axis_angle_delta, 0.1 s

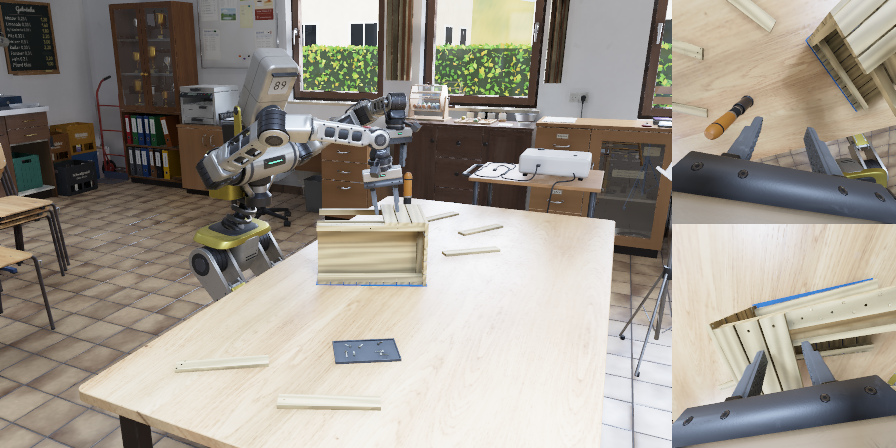R 549 -46 219, 12 9 -99, -86 -48 -15, 49. L 431 249 292, 0 0 -100, -42 -91 0, 58. Base. Camera 1252 -1495 662, -50 82 -29, 86 52 0

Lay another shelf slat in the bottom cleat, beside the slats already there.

right position: -0.5 -3.4 1.2; rotation: 0.09 0.29 -0.95 3.7
base: 0.0 0.0 0.0
